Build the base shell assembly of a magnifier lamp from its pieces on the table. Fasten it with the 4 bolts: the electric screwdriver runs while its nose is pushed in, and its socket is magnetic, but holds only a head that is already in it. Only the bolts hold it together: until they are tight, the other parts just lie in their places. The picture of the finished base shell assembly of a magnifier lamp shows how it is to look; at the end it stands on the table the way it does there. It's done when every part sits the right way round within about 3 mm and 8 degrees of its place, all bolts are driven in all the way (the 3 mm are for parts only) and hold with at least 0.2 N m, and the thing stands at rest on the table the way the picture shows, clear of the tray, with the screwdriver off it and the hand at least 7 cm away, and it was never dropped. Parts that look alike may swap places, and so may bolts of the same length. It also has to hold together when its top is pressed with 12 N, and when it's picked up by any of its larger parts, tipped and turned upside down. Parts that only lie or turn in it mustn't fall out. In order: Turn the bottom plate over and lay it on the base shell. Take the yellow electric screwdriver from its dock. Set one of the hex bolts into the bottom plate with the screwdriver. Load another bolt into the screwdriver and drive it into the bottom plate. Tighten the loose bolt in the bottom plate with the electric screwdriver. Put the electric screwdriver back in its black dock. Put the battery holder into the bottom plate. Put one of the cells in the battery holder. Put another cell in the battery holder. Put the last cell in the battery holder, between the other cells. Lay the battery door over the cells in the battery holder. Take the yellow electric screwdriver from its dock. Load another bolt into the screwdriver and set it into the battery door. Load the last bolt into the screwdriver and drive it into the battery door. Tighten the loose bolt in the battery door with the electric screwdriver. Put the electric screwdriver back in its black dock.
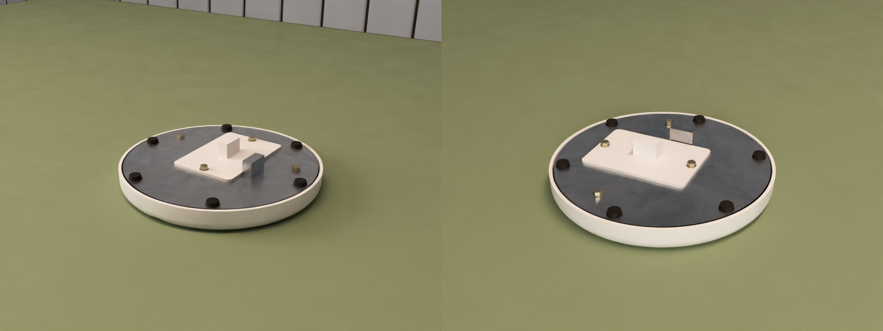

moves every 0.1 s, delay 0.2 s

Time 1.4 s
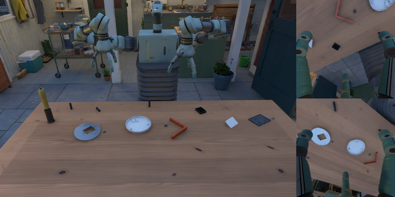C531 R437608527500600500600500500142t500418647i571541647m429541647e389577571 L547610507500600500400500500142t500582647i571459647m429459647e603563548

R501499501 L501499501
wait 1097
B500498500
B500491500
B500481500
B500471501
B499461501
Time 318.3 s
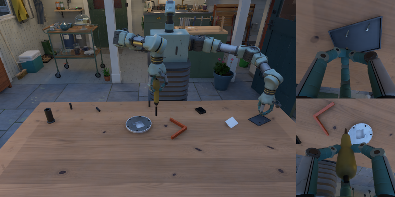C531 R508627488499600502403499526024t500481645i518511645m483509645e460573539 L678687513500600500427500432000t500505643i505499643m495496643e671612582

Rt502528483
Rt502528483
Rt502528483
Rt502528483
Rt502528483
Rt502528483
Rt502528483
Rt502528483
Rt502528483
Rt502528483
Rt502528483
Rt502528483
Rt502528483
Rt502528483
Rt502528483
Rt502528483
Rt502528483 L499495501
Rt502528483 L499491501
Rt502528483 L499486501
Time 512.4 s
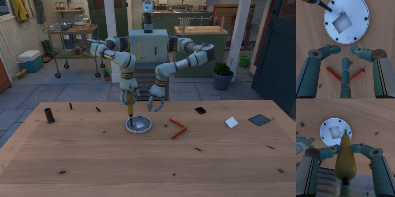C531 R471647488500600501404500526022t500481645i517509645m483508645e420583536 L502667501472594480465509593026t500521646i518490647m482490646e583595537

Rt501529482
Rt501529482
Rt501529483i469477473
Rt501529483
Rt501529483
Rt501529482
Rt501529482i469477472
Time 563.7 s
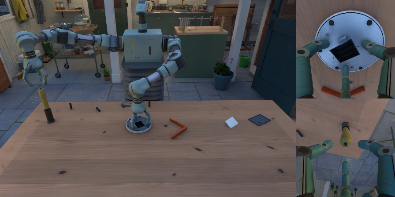C531 R339626511500600500404500526062t500461647i534519646m466519647e357577579 L482688495500600499457501590078t500546646i541476646m459476646e539605530

hold
Lm500500501
hold
hold
hold
L501500501m499499500
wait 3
Lm499499501
hold
L501499501
L501497502
L501492502
L503484506500498500500
L504474510500496500500m501500499
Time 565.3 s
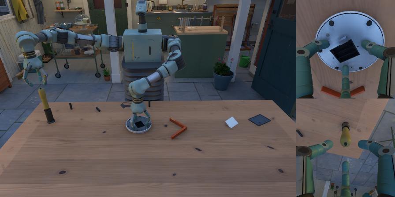C531 R339626511500600500404500526062t500461647i534519646m466519647e357577579 L481688495500600499457501590078t500546646i541476646m458476647e539605530

L506465519500492500500m501501499
L508460527500489500500t500497500i497502500m503502499
L512462539501485500500i496502500m503502500
L515469548501482500500t500488498i485509497m515509497
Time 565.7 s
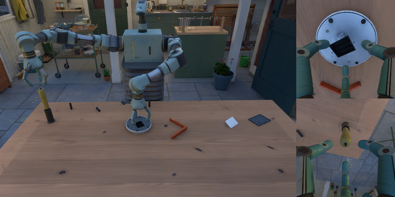C531 R339626511500600500404500526062t500461647i534519646m466519647e357577579 L482682497500600499454501589078t500546646i541476646m459476647e542600530

L517480557501480500500t500478495i473516492m527516492
L518488563501480500500t500475493i470517488m530518488
L520494567501480500500t500473491i470517485m530517485
L521496569501480500500t500480493i480512490m520512490
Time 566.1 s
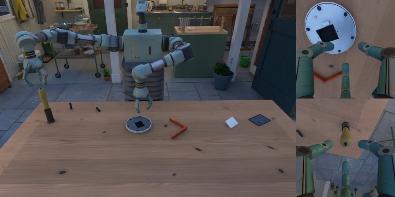C531 R339626511500600500404500526062t500461647i534519646m466519647e357577579 L486671511500600499438500578048t500534644i527485644m472484644e551591531

L521501567500480500500t500485495i487508495m514508495
L520505562500482500500t500494500i492503500m508503500
L517509552501486500500t500515508i517489511m484489511
L513509541501490500500
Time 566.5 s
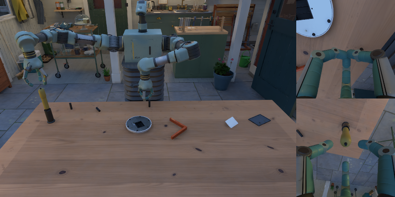C531 R339626511500600500404500526062t500461647i534519646m466519647e357577579 L493669533500600499422500562000t500510638i505499636m494499636e560589533

L509509527501494500500m486490507
L506507516
L503505508
hold
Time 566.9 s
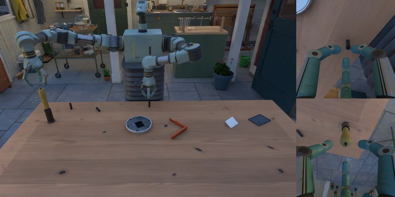C531 R339626511500600500404500526062t500461647i534519646m466519647e357577579 L497673548500600499414500551029t500523646i519489646m480489646e563593533

hold
hold
hold
hold
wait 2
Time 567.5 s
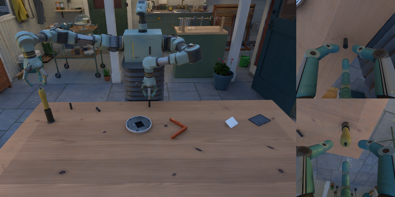C531 R339626511500600500404500526062t500461647i534519646m466519647e357577579 L498674550500600500413500550033t500525646i522488646m479488646e563594533

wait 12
L501501501
L501507501
L501514501
L501522501
L500525501
L501524502
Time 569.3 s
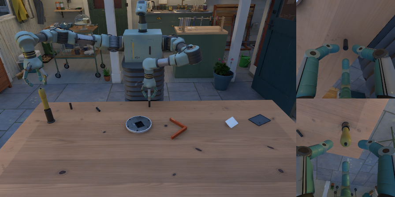C531 R339626511500600500404500526062t500461647i534519646m466519647e357577579 L498677550500600500414500550034t500525646i522488646m479488646e563596533

L500520502
L501514502
L501509501
L501504501
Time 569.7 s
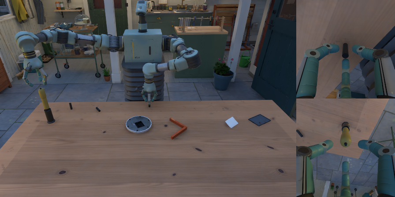C531 R339626511500600500404500526062t500461647i534519646m466519647e357577579 L498685550500600500413500550034t500525646i522488646m479488646e562602532

hold
hold
hold
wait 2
Lt500499500i499500500m501500500
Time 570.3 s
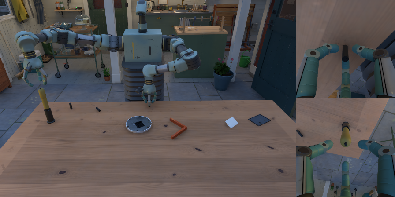C531 R339626511500600500404500526062t500461647i534519646m466519647e357577579 L498687550500600500413500550033t500525646i522488646m479488646e561604532

Lt500495500i496502500m504502500
hold
Lt500495500i496502500m504502500
Lt500495500i496502500m504502500
Lt500495500i496502500m504502500
Lt500495500i496502500m504503500
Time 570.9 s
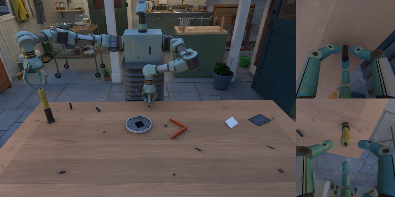C531 R339626511500600500404500526062t500461647i534519646m466519647e357577579 L498687550500600500413500550024t500519646i518490647m483490646e561604532

Lt500495500i496502500m504503500
Lt500495500i496502500m504503500
Lt500495500i496502500m504502500
Lt500499499i498501499m502501499
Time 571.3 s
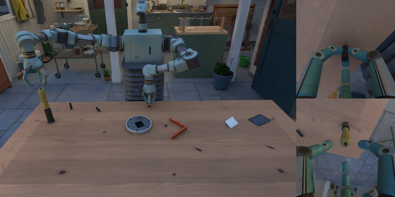C531 R339626511500600500404500526062t500461647i534519646m466519647e357577579 L498687550500600500413500550013t500513647i513492647m487493647e561604532

Lt500497498i494503497m506503497
Lt500493496i490506494m510506494
hold
hold
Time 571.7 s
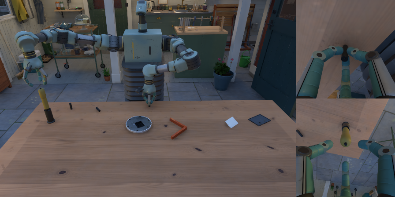C531 R339626511500600500404500526062t500461647i534519646m466519647e357577579 L498687550500600500413500550011t500512646i512493647m488493647e561604532

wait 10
L501497501
L501495501
L501489501
L501484501
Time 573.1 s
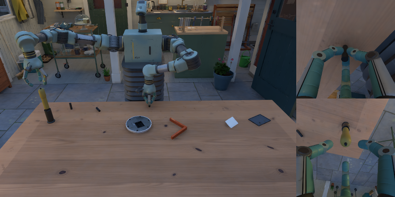C531 R339626511500600500404500526062t500461647i534519646m466519647e357577579 L498687550500600500413500550009t500511646i512493646m488494646e561604532

L501483501
L501486501
hold
Li492505495
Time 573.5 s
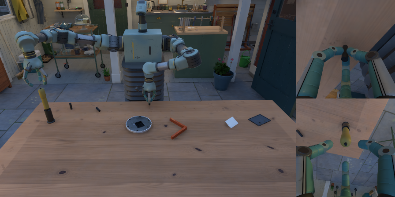C531 R339626511500600500404500526062t500461647i534519646m466519647e357577579 L498682550500600500413500550009t500511646i512493646m488494646e562601532

L501498500
hold
Lm509504495
hold
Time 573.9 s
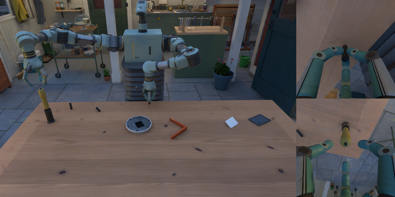C531 R339626511500600500404500526062t500461647i534519646m466519647e357577579 L498681550500600500414500550009t500511646i512493646m488494646e562599532

hold
hold
Lm509505495
hold
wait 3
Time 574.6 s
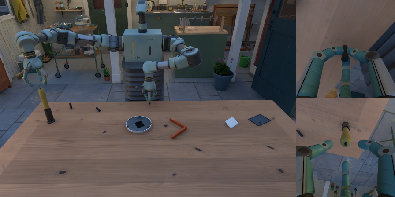C531 R339626511500600500404500526062t500461647i534519646m466519647e357577579 L498681550500600500413500550009t500511646i512493646m489494646e562599532

hold
hold
hold
hold
hold
Lt500493496
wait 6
L501496501
L501492501
L502487500499497503500
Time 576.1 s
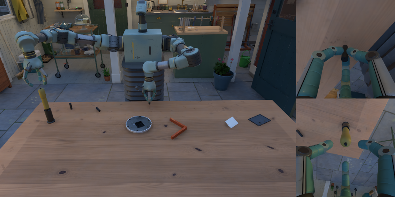C531 R339626511500600500404500526062t500461647i534519646m466519647e357577579 L498681550500600500413500550009t500511646i512493646m489494646e562599532

L502484499497493507500
L503488496495487514500
L503495493493481521500
L503503491493476527500
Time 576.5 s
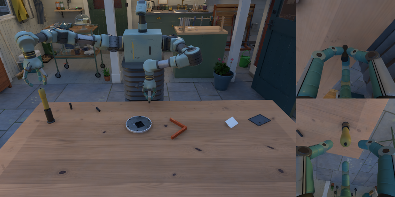C531 R339626511500600500404500526062t500461647i534519646m466519647e357577579 L498679550498600499413499549009t500511646i512493646m489494646e565598533

L502507490494473531500
L501509490496473534500
L501510490498474535500
L502511489500475537500
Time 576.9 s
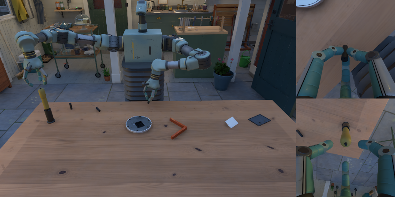C531 R339626511500600500404500526062t500461647i534519646m466519647e357577579 L498678546472595488406476526009t500511646i512493646m489494646e582608539

L502511488502476538500
L503512488503478538500
L503512489505480537500
L503513491505485532500
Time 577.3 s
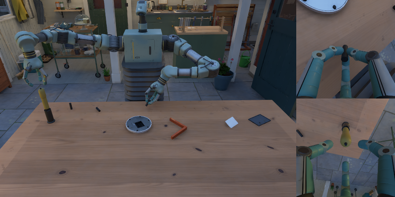C531 R339626511500600500404500526062t500461647i534519646m466519647e357577579 L497681542442577474420440500009t500511646i512493646m489494646e601629557

L502513493504489526500
L501513496502493517500e503530534
L500513499
L500512501501498504500t500494497e497518515
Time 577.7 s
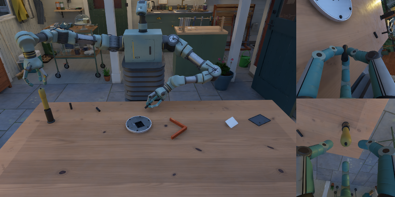C531 R339626511500600500404500526062t500461647i534519646m466519647e357577579 L497685538423553465450415482009t500511646i512493646m489494646e610644576

L500510501
L501507501
L501504500499500500500e498506504
hold
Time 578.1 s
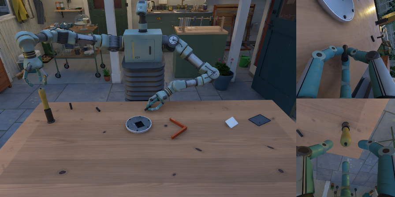C531 R339626511500600500404500526062t500461647i534519646m466519647e358577579 L497689537420547463458412479009t500511646i512493646m489494646e610651583

hold
hold
Li491504496
hold
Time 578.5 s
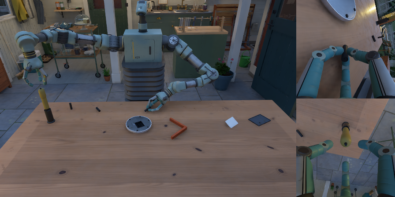C531 R339626511500600500404500526062t500461647i534519646m466519647e358577579 L497690537420547462458412480009t500511646i512493646m489494646e609653584

hold
hold
hold
Li491505496
Lt500495498i493504497m507504496e499503502
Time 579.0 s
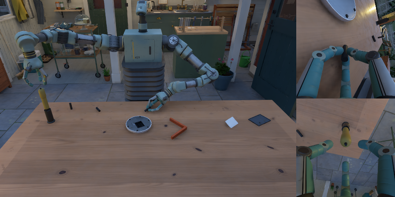C531 R339626511500600500404500526062t500461647i534519646m466519647e358577579 L497690537420547462457412480009t500511646i512493646m489494646e609653584

L501500501t500498499i497502499m503502499
Lt500501500i501500500m499500500e498506505
Lt500502500i502499500m498499500
L500500501t500503500i503498500m498498500e498506504
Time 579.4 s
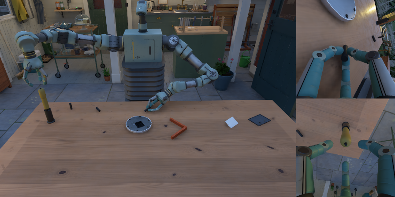C531 R339626511500600500404500526062t500461647i534519646m466519647e358577579 L497690537420547462457412480010t500512646i512493647m488494646e609653585

Lt500504500i503498500m497498500
Lt500508500i506496500m494496500
Lt500508500
Lm496497500
